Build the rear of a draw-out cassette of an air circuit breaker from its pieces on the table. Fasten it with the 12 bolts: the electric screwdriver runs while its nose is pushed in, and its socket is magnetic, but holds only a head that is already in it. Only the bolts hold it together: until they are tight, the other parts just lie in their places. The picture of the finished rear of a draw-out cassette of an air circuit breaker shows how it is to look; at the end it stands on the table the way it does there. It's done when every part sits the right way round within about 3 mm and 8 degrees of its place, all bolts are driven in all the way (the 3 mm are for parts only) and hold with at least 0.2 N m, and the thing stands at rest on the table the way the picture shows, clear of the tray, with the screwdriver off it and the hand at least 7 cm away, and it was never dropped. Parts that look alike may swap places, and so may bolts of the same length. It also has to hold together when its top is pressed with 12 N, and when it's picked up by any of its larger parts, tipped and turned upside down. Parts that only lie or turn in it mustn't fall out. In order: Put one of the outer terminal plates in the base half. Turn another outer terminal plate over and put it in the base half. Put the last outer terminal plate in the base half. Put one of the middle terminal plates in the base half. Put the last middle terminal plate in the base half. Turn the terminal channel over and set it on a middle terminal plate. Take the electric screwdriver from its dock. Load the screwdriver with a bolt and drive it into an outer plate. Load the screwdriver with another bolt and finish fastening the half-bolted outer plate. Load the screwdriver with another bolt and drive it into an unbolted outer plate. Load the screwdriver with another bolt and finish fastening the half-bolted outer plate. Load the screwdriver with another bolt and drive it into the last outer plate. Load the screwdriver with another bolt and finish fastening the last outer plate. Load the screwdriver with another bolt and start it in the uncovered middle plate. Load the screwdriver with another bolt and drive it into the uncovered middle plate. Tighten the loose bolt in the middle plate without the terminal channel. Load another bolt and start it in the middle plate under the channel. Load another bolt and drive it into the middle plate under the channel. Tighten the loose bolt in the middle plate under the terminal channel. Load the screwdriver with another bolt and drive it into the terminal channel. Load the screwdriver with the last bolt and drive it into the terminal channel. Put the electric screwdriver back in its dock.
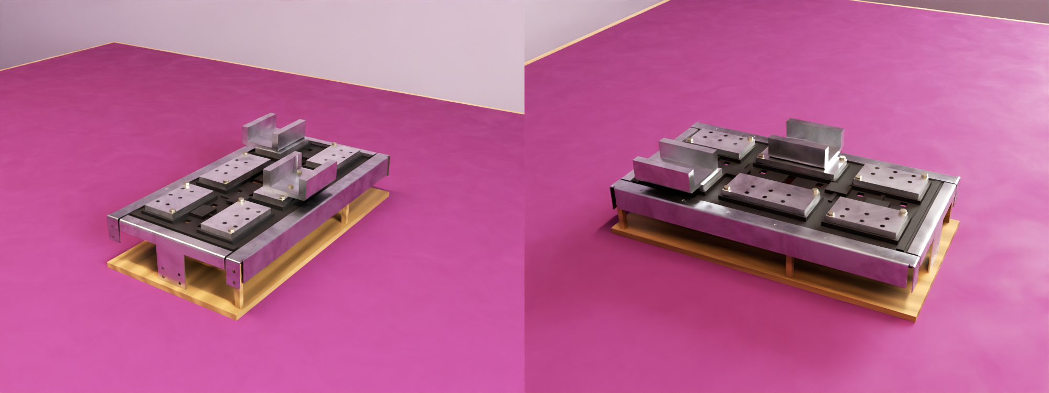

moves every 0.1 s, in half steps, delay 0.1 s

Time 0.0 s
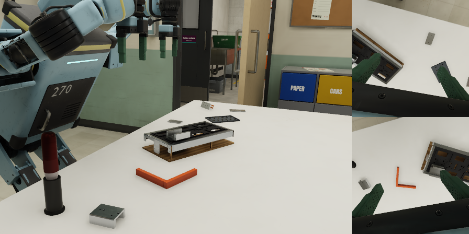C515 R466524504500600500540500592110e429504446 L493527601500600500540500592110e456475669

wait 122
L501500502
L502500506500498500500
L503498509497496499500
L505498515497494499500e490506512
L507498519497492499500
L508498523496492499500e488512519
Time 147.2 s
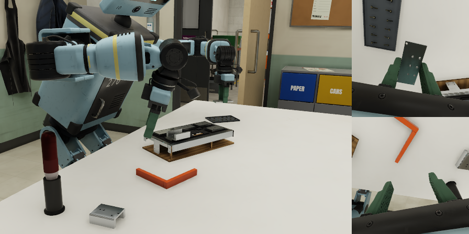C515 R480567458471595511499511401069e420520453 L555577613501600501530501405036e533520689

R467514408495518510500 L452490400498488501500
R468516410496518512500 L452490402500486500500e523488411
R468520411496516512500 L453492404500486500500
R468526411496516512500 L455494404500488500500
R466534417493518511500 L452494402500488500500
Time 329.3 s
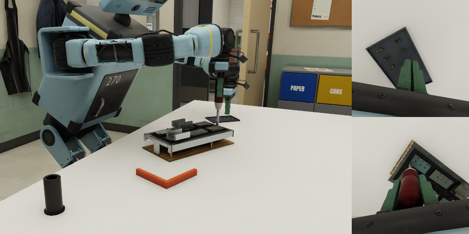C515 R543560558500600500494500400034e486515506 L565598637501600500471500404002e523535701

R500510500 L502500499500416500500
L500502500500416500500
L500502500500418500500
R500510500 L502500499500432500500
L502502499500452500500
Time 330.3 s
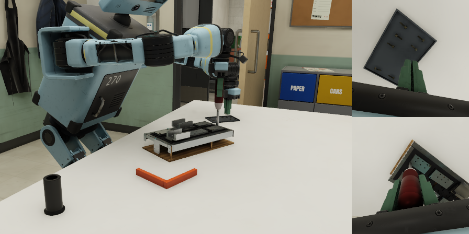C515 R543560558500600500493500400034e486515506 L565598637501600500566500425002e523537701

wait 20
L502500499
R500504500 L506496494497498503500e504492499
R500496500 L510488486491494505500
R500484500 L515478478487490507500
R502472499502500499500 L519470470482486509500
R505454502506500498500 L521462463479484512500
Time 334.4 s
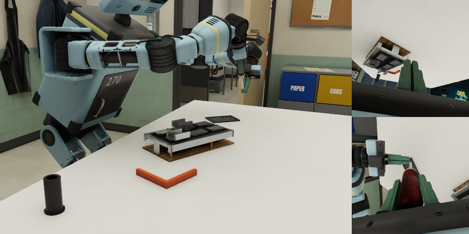C515 R567536582526575561503562422034e488519513 L577565605475578443592500460002e532535686

R501504504 L500498500
hold
hold
hold
hold
hold
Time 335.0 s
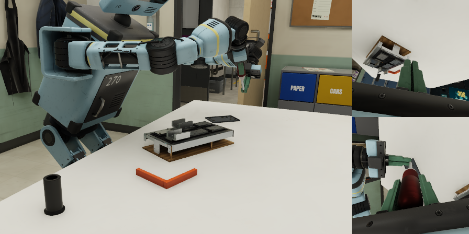C515 R568537584526575561503563422034e489520514 L576564605475578443592501460002e533534686

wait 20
L499498498
L498494494
L498494494
L499496496
L499496496
hold
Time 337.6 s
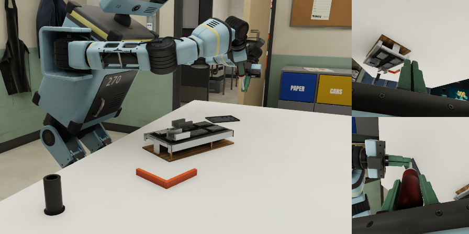C515 R568537583526575561503563422034e489520514 L576563604475579443592501460002e533534685

R500498500502500499500 L497496499
L497498499
hold
hold
hold
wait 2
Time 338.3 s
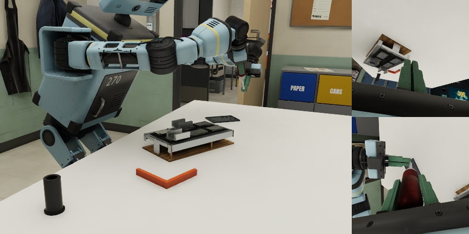C515 R568537583526574561503563422034e489520514 L576563604475579443592501460002e533534685

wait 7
L500498500
L504496499
hold
hold
L499496496
L496494495
L494492494
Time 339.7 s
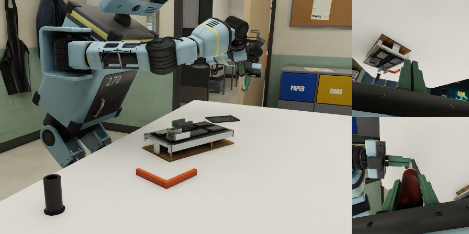C515 R568537583527574561503563422034e488520513 L577563604475579444592501460002e533534685

L495490491
L497488491
hold
L499496496
L500502500
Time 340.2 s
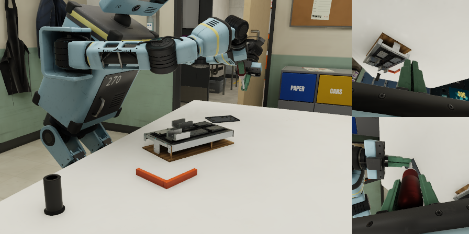C515 R568537583527574561503563422034e488520513 L576561603475579444592501460002e533533684

L501504502
hold
hold
hold
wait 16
L499500498498500501514
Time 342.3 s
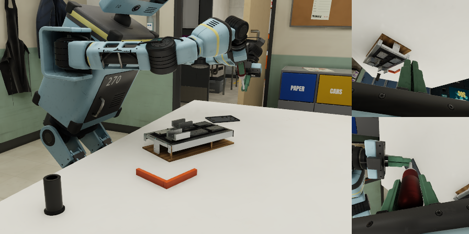C515 R568537583527574561503563422034e489520514 L576562604475579444592501460002e533534685

L499500498498500501510
hold
hold
L501498502
L501494504
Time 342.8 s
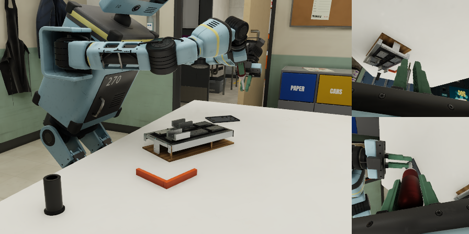C515 R568537584527574561503563422034e489520514 L576562603475578443592501460012e533534685

L503490509499500498500
R496494495498500501500 L506484517501504496500
R490490489496500501500 L508480523501510491500
R479486476491500505500 L506480530500514487500
R466486463486500507500 L503486533500520483500
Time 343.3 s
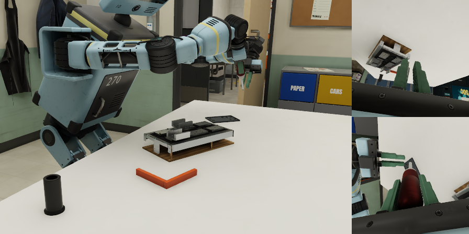C515 R566536582526576560503561421034e488519513 L577558607476579444590496456012e533532686

R448490457478500510500 L499496534501526480500
R436496453472500512500 L497502533501528478500
R427506452469500515500 L495506534501528478500
R423514455467500516500 L493508534503530478500
R418522461466500517500 L491512533503530478500
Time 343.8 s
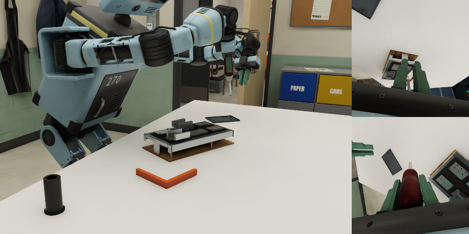C515 R551536569517590540497541409034e485513503 L577558617478584451574481435012e531531690

R419528463466500517500 L490514531501530480500
R422536466467500516500 L490516531501530480500
R427542469469500515500 L489516529501532480500
R440546475473500514500 L487518528502532482500
R457544481479500512500 L487520528504532482500
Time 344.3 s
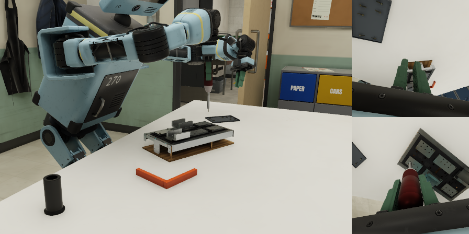C515 R530545560505599510493510401034e481510496 L574562625482589458547471417012e527531696

R475540490486500507500 L489520527504532482500
R485532495491500505500 L489520527503532484500
R493522498 L489520527503532484500
R498512501 L490520525505532483500e486494520
L490522525505532483500
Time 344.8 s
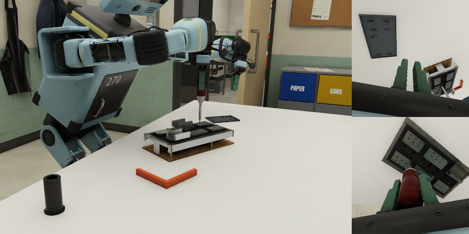C515 R525554558499600500493500400034e481513496 L570568632485593467515469406012e524532702

L488522526503532486500
L488524526504532488500
R500498500 L489524523506534487500
L487522524505534485500
L487522522506534487500
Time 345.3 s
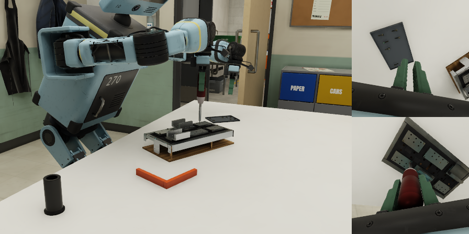C515 R525555557499600500493500400034e481513496 L567574639489596476481474405012e520531706

L487524522507534489500
L487524522505534490500
L488526521505534490500
L488528521507534489500
L490528519507534489500
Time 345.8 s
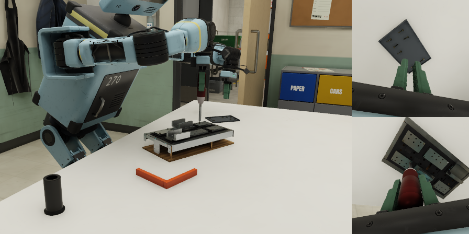C515 R525555557499600500493500400034e481513495 L564581645493598484449482416012e516531710

L491528516507534491500
L492528518508534493500
L492530518508534493500
L493532515508536493500
L494534513508534493500
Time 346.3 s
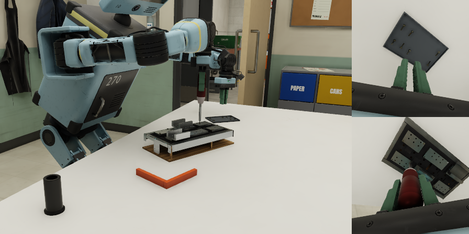C515 R525555557499600500493500400034e481513496 L561589649497600493423493436012e514532712

L495536510507532495500
L496536508507528495500
L499534504505520496500
L499528503503512497500
L499520503502506499500
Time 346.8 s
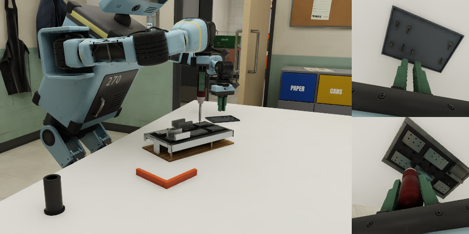C515 R525555557499600500493500400034e481513496 L560598651500600499410500457012e513534712

L498514501
L500508500
hold
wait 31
L499502498
L499504498
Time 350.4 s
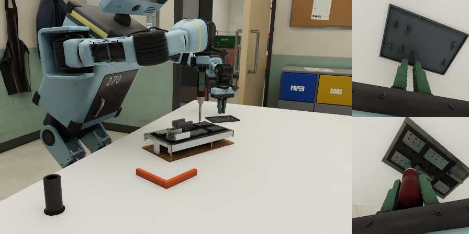C515 R525555557499600500493500400034e481513496 L560601652500600500409500459012e513535712

R500500500 L501510497500502500500
R499502498 L501514497
R499504496 L501516497
R499504498 L501514496e505498496
R500502500 L501512496
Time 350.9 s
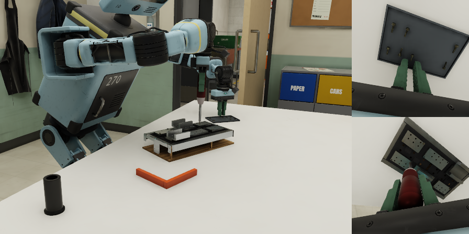C515 R525555557499600500493500400034e481513495 L561604651500600500409500459012e514536711

R500502500 L501508497
hold
hold
hold
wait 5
R500500500
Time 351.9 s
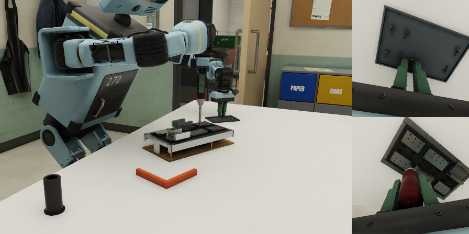C515 R525556557499600500493500400034e481514495 L561605650500600500409500459012e515536711

hold
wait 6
R500500500
hold
hold
hold
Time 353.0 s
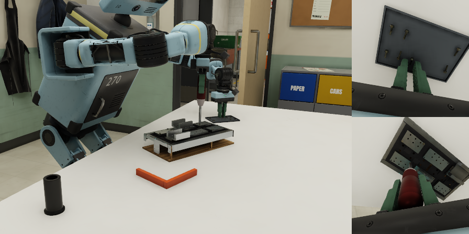C515 R525557557499600500493500400034e481514495 L561605650500600500409500459012e515536711

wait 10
R500500500 L498500501499502498495
R499502498
R497506499 L500498500500500500500
R498508501
R500510500
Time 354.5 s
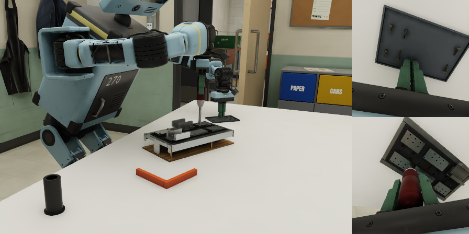C515 R525558557500600501493501400034e480515495 L561605650500600500408500460004e514536711

R500512500 L501500497
R500514500e499500498 L502500495
R500514500 L503502497
R500512500
L500504500
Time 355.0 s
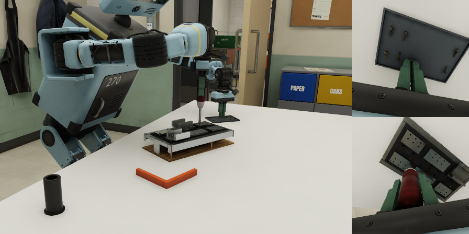C515 R525559557500600500493500400034e480515495 L561605650500600500408500460004e515537710

L500504500500500500495
hold
R499510498500500500500
hold
hold
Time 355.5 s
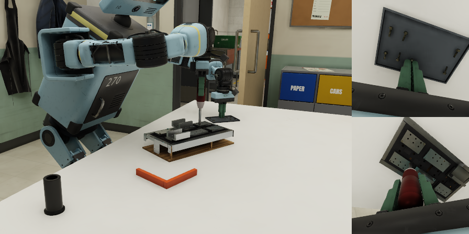C515 R525559557500600501493501400034e480515494 L561606650500600500408500460002e515537710

hold
R500510500
hold
hold
hold
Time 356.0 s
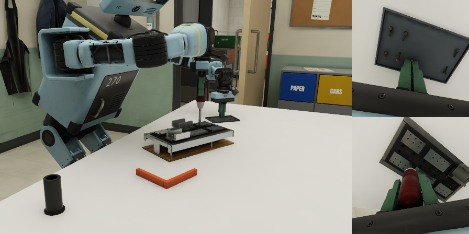C515 R525559557500600500493500400034e480515494 L561606650501600500408500460002e515537710

hold
hold
hold
hold
hold
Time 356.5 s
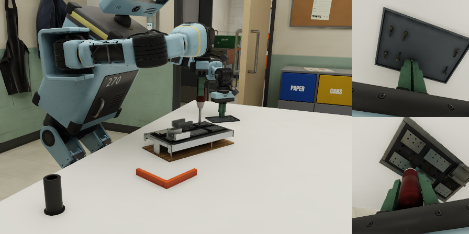C515 R525559557500600500493500400034e480515494 L561606650501600500408500460002e515537710

hold
hold
hold
hold
hold
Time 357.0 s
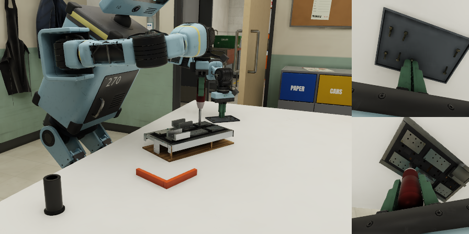C515 R525560557500600500493500400034e480515494 L561606650501600500408500460002e515537710

hold
hold
L500498500
R499510498 L500494500
R499512498 L500484500
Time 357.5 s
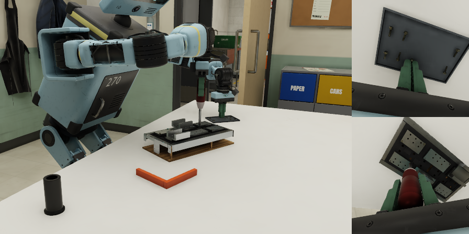C515 R525560557500600500493500400034e480515494 L561605650501600500408500460002e515537710

L500476500
L500472500
L500472500
L502478499
L502486499
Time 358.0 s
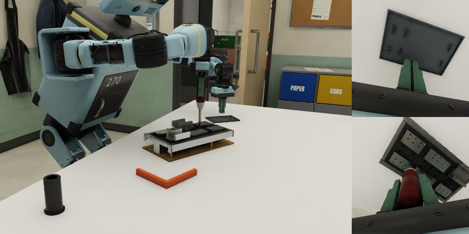C515 R525560557500600501493501400034e480515494 L561599650501600500408500460002e514535711

L500492500
hold
R499510498
hold
hold
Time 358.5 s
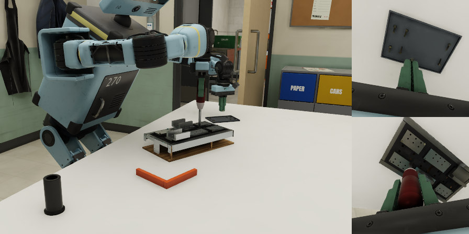C515 R525560557500600501493501400034e480515494 L561597650501600500408500460002e514534711

hold
hold
R500510500
hold
hold
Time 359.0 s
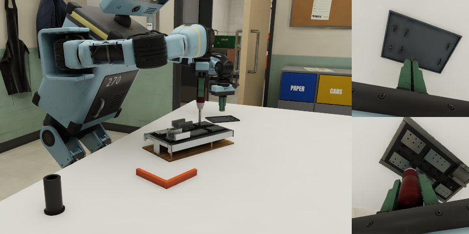C515 R525560557500600500493500400034e480515494 L561597650501600500408500460002e514534711

R499510498
hold
R500512500
hold
hold
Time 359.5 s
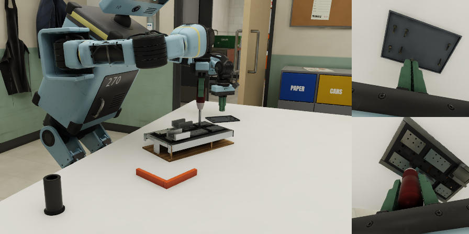C515 R525560557500600500493500400034e480515494 L561597650501600500408500460002e514534711

R502512499
hold
hold
hold
hold
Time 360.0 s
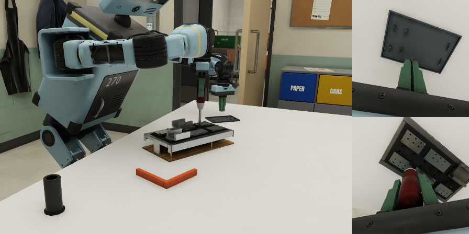C515 R525560557500600500493500400034e481515495 L561597650501600500408500460002e514535711

R501514497
hold
hold
hold
hold
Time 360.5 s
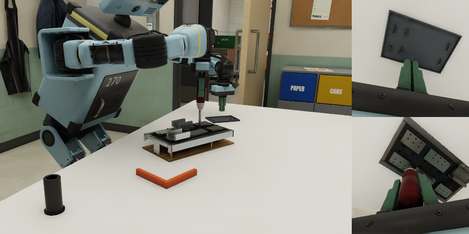C515 R525560557500600500493500400034e480515494 L561597650501600500408500460002e514535711

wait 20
R502512499 L501500497
R502508499 L506498492497502499500
R502500499 L510492481493506498500
R502486499 L515486471487512498500
R504474499 L521480463482518498500
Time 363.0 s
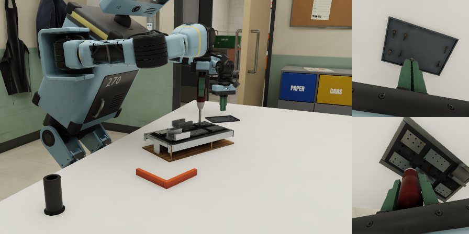C515 R525559557499600500493500400034e481515495 L562596647501600496407500463002e515535711

R510456503505500496500 L526474453477520495500
R518444508511500494500 L527468446473522495500
R532442512518500491500 L529464443472524493500
R545444518524500489500 L529464445473524490500e510496488
R561450527528500488500 L527464444473522489500
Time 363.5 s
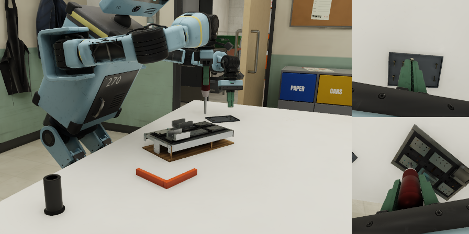C515 R530547559504599511493511401034e480511495 L569588634503596473401499483002e518535708

R572454536531500485500 L524464443473522489500
R577462538533500484500 L522462443473522489500
R579466538534500483500 L521458446474522486500
R580472539534500483500 L517458445474520486500
R577478545533500484500 L513458447474520486500
